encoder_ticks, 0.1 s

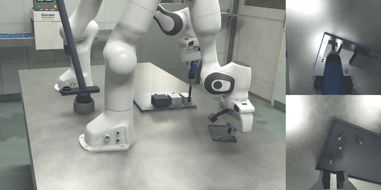R joints -11 22 -5 143 9 15 -20, 495 -498 36, -1 1 -100, 8 100 1, 9. L joints 54 28 -6 96 1 57 -26, 502 -145 220, 2 4 -100, -96 -27 -3, 30. Camera -304 -1487 591, 36 88 -32, 93 -37 3
1918,2301,1994,3679,2150,2222,1823,9,2665,2369,1982,3138,2057,2696,1757,30

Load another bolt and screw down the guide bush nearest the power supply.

1919,2318,1994,3678,2150,2197,1824,10,2665,2369,1982,3137,2057,2697,1757,0
